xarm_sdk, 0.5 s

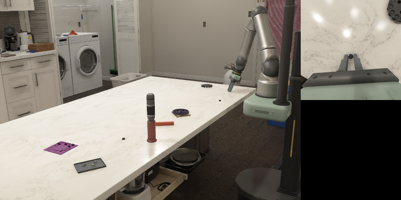R 377 -219 15, 29 19 -94, 54 -84 0, 18. Base. Camera -461 1952 604, 56 -78 -28, -82 -57 -3
arm.set_servo_cartesian([376.6, -218.9, 14.7, -179.8, -20.0, 32.8])
arm.set_gripper_position(136)
base.move(0.0, 0.0, 0.0)

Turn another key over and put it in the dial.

arm.set_servo_cartesian([376.9, -218.2, 13.7, -180.0, -20.0, 32.8])
arm.set_gripper_position(79)
